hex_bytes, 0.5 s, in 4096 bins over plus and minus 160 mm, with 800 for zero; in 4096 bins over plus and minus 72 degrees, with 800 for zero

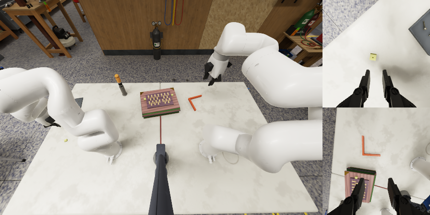R 291 464 495, -1 100 0, 35 0 -94, 50. L -745 726 323, 0 100 0, 56 -1 83, 27. Camera 794, 0 85 53, 100 0 0

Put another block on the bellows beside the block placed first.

80080080080080080070B9877B59858037F5903B38
